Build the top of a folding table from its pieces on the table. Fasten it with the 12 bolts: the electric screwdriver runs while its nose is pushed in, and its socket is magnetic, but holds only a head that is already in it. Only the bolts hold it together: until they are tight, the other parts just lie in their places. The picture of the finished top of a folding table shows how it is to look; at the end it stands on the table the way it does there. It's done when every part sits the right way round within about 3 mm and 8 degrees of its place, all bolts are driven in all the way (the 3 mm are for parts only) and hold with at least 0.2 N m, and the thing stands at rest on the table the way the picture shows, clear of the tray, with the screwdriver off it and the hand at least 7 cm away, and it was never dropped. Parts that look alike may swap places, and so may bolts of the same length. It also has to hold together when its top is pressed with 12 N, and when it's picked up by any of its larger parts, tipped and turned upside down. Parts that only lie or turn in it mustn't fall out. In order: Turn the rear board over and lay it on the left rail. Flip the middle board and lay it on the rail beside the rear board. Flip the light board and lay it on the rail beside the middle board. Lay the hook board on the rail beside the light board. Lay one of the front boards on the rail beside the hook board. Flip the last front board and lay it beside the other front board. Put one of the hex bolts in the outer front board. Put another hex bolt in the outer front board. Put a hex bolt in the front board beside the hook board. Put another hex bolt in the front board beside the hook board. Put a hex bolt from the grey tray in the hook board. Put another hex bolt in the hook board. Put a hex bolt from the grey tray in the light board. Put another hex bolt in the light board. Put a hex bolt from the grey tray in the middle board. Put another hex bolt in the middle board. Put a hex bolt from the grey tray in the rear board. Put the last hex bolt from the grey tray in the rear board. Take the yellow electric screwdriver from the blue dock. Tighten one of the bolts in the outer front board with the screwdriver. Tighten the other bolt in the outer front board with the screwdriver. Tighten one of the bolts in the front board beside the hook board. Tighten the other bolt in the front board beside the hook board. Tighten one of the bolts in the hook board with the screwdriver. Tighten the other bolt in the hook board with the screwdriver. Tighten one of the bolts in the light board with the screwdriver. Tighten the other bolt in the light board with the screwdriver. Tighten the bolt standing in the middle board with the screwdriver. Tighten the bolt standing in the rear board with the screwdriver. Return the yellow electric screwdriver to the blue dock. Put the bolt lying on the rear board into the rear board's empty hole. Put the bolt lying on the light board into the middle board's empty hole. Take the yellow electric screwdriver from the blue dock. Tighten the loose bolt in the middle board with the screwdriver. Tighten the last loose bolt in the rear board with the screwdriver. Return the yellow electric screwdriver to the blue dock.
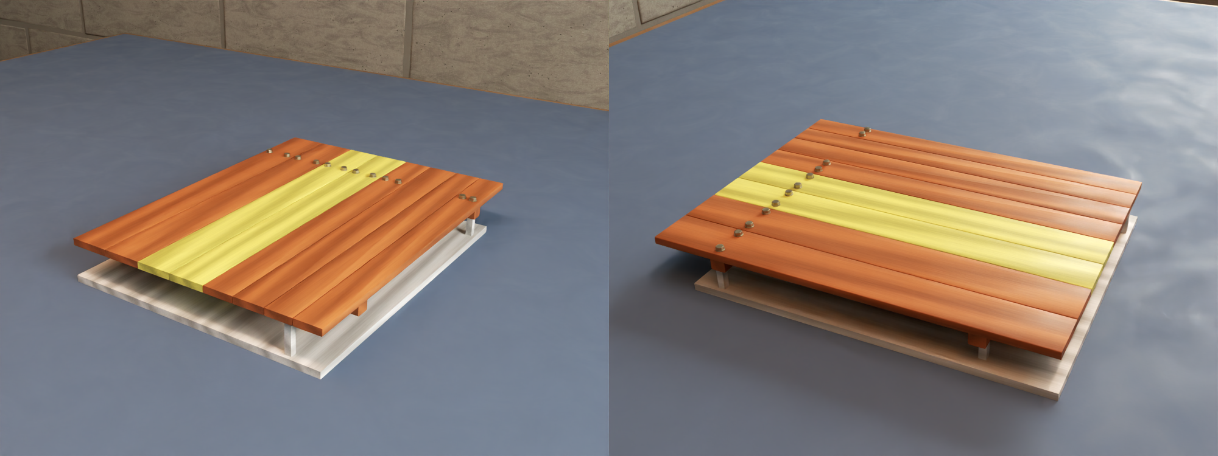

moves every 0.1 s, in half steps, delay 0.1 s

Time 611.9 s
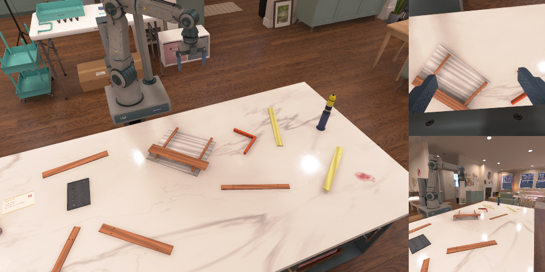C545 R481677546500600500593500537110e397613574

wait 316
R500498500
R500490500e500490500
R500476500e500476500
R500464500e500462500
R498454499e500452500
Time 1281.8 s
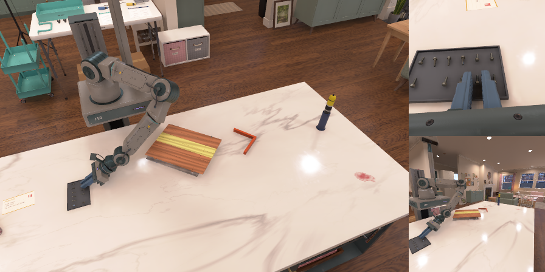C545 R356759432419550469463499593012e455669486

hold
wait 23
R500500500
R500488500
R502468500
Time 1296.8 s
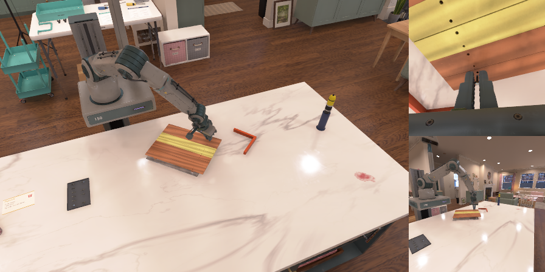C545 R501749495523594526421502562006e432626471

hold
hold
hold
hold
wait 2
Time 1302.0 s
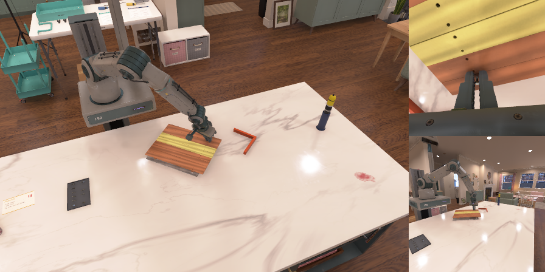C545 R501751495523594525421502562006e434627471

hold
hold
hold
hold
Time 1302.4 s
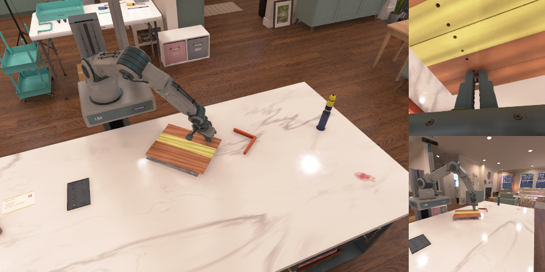C545 R501751495523594525421502562006e434627471

hold
hold
hold
hold
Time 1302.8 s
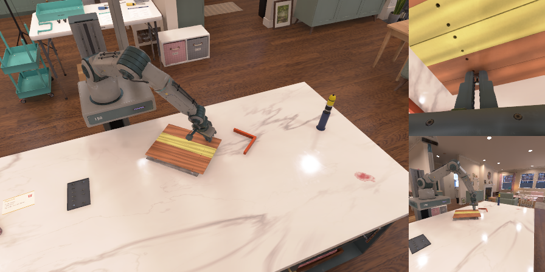C545 R501751495523594525421502562006e434627471

hold
hold
hold
hold
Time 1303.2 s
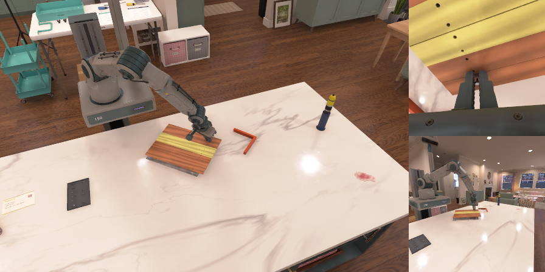C545 R501751495523594525421502562006e434627471

hold
hold
hold
hold
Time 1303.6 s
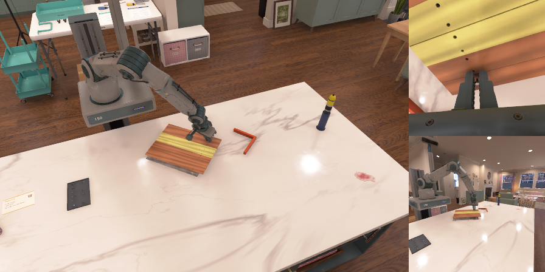C545 R501751495523594525421502562006e434627471

hold
hold
hold
hold
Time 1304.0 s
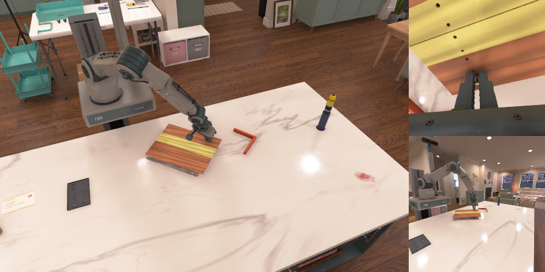C545 R501751495523594525421502562006e434627471

hold
hold
hold
hold
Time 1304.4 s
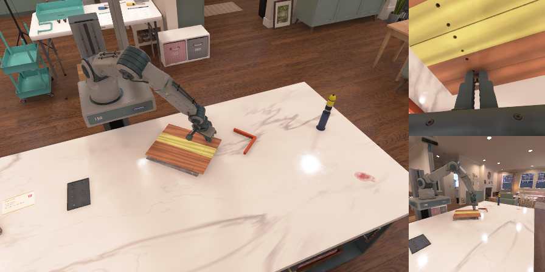C545 R501751495523594525421502562006e434627471

hold
hold
hold
hold
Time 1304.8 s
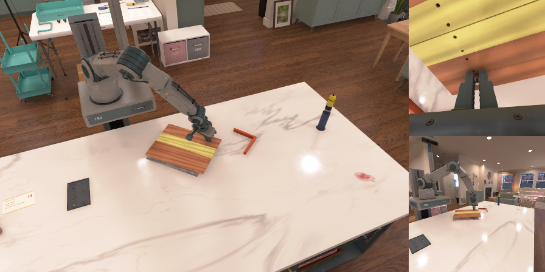C545 R501751495523594525421502562006e434627471

hold
hold
hold
hold
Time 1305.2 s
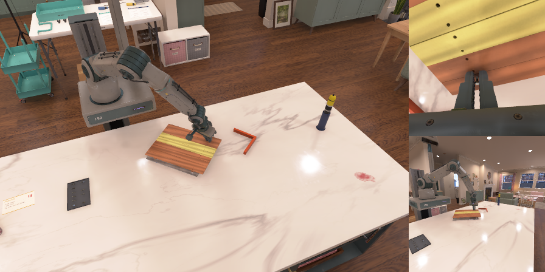C545 R501751495523594525421502562006e434627471

hold
hold
hold
hold
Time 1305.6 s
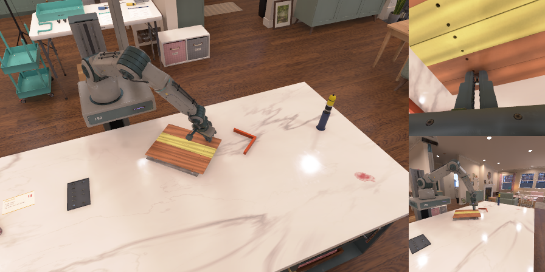C545 R501751495523594525421502562006e434627471

R500500500500500500514
R500500500500500500506
hold
hold
